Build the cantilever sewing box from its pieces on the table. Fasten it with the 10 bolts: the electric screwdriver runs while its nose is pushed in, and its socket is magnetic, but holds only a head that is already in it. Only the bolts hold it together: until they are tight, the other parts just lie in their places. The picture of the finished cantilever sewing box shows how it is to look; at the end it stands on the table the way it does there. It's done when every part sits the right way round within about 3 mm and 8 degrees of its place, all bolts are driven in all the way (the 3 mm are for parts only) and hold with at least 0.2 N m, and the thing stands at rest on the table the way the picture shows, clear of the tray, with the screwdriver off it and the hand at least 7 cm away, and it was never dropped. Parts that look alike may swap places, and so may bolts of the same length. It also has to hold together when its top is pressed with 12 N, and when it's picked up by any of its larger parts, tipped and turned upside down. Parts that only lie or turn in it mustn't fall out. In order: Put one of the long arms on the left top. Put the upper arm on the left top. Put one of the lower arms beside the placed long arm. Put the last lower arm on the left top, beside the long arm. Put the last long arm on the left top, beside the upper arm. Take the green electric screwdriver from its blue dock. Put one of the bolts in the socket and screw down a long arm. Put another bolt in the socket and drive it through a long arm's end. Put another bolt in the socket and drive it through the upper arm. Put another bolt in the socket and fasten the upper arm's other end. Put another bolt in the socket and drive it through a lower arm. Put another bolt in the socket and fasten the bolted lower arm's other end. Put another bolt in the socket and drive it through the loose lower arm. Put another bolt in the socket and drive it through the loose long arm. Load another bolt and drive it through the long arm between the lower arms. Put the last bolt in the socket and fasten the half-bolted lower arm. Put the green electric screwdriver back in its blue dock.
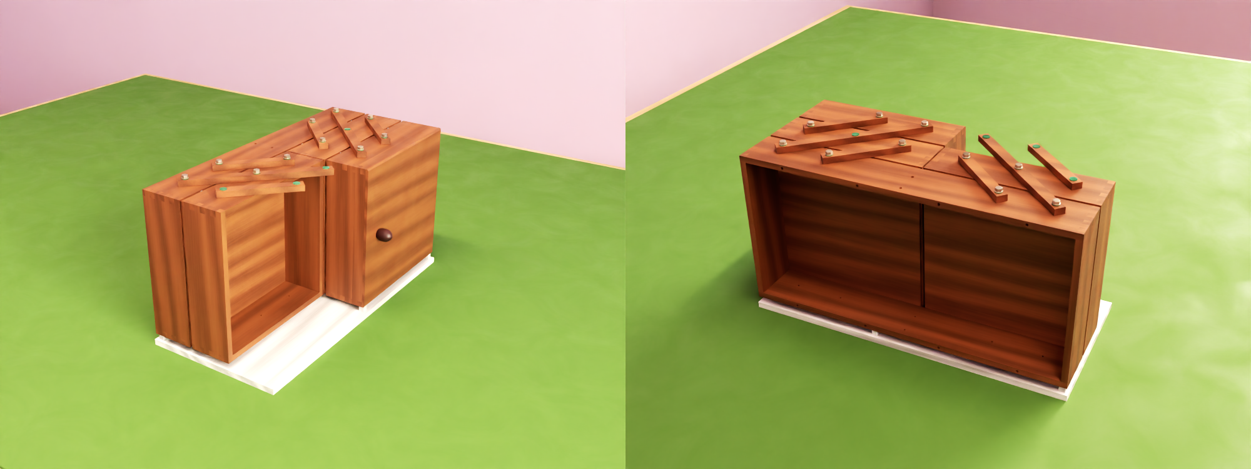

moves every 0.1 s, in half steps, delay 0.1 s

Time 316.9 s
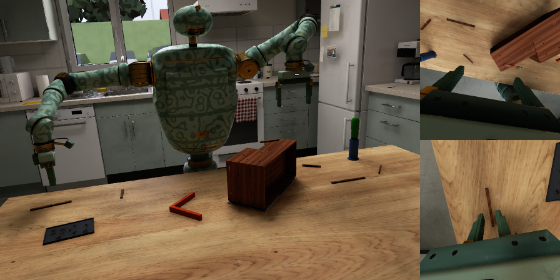C516 R343614524496600501540503408025e345526590 L577560556499600498402499482110e607484619

R489550496
R501530498
R503510499498502499500
hold
hold
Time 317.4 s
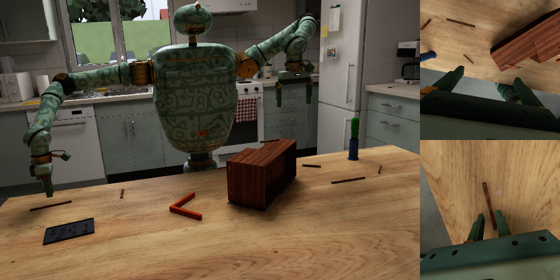C516 R340623524496600501535502406025e347526583 L577560556499600498402499482110e607483619

hold
R501498498
hold
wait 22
R499508502500500500497
R496524501500500500507
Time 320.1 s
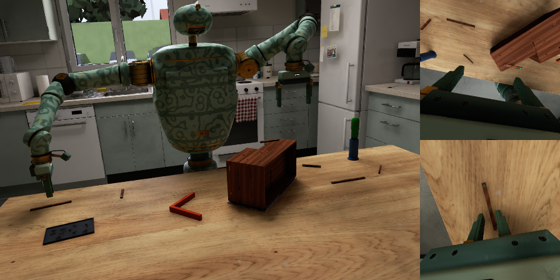C516 R341623523496600501535502406025e347526583 L577560556499600498402499482110e607483619

R494536498
R494538498
R496534499
R497528501
R500522500
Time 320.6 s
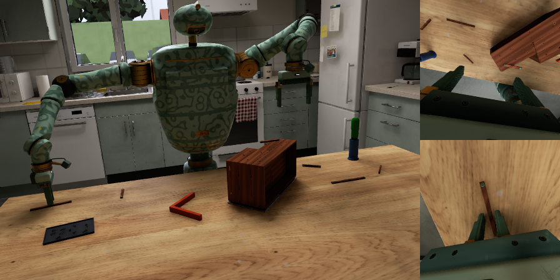C516 R339631523496600501535502406022e349528577 L577560556499600498402499482110e607483619

hold
R500502500
hold
R500498500500500500478
hold
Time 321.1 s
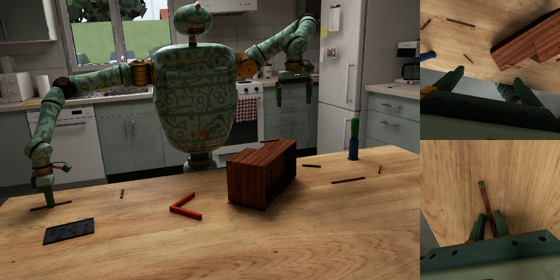C516 R339634523496600501535502406022e350529575 L577560556499600498402499482110e607483619

hold
hold
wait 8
R499488502
R499466502
R499450502
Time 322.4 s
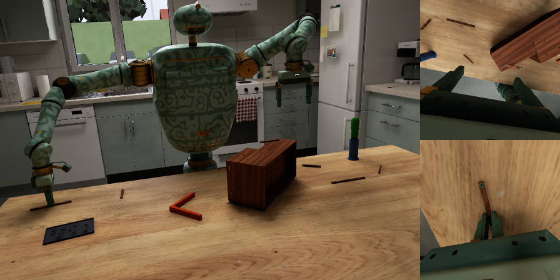C516 R339633523496600501535502406008e350529576 L577560556499600498402499482110e607483619

R500446500500500500500
R499458502
R500478500
hold
hold
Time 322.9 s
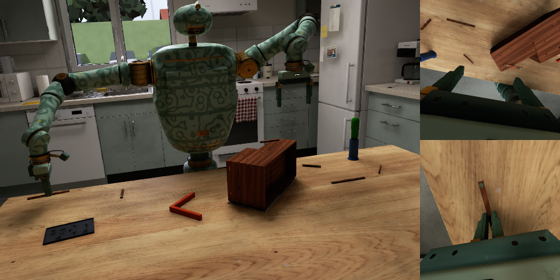C516 R339623523496600501535502406008e347526583 L577560556499600498402499482110e607483619

hold
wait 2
B500501500
B500507500
B500518500
B500530500
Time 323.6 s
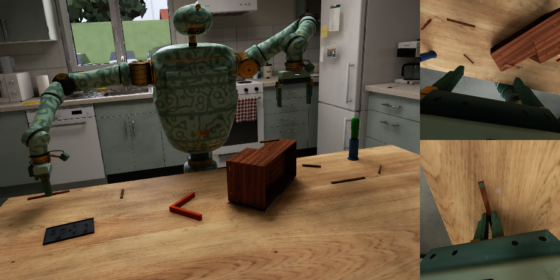C516 R340623523497600501535502406008e348526583 L577560556499600498402499482110e608483619

B500540500
B500548500
B500554500
R501498503 B500556500
B500556500
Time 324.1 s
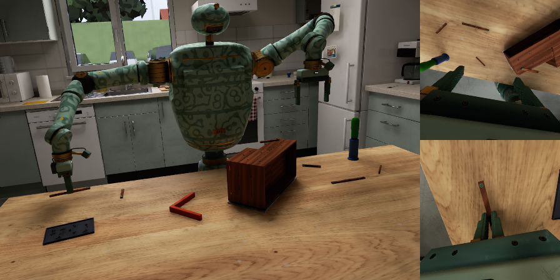C516 R361623527496600501535502406008e369526587 L598560560499600498402499482110e629483623

B500553500
B500547500
B500537500
B500527500
B500515500
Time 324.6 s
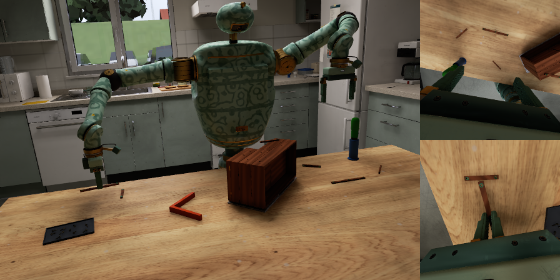C516 R386623533496600501535502406008e394526592 L624560565499600498402499482110e653483628

hold
hold
hold
hold
hold
